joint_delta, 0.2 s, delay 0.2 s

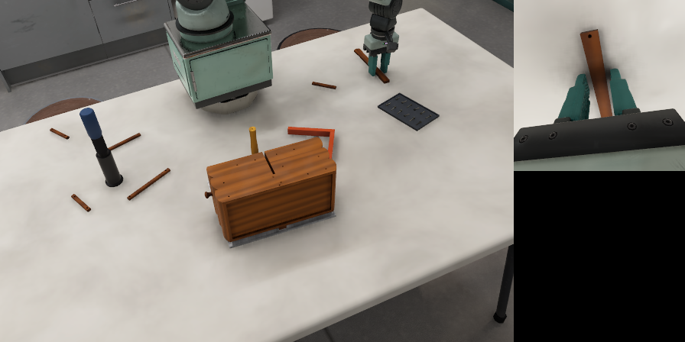R joints -55 69 31 90 -53 37 -61, 124 476 14, 0 0 -100, -7 -100 0, 31. Camera 1240 -337 920, -67 22 -70, 39 92 -8

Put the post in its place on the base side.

R499504498498499498501495
